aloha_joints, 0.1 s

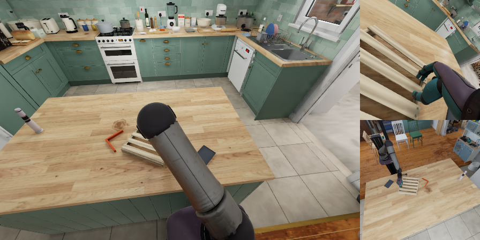R joints -38 52 -22 92 140 -20 -89, 619 145 77, 0 0 -100, 88 -47 0, 37, tips 15 21 124, 24 73 126, 6 73 125, -10 40 66, -21 39 59. Torso joints 678. Base. Camera 23 145 806, 70 -9 -71, -13 -99 0
[-0.656, 0.911, -0.377, 1.599, 2.439, -0.356, -1.547, 0.38, 0.015, 0.021, 0.124, 0.024, 0.073, 0.126, 0.006, 0.073, 0.125, -0.010, 0.040, 0.066, -0.021, 0.039, 0.059, 0.678, 0.000, 0.000, 0.000]

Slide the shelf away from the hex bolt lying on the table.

[-0.661, 0.938, -0.384, 1.591, 2.434, -0.342, -1.528, 0.38, 0.015, 0.020, 0.124, 0.024, 0.074, 0.126, 0.006, 0.072, 0.125, -0.010, 0.040, 0.066, -0.020, 0.039, 0.059, 0.678, 0.000, 0.000, 0.000]
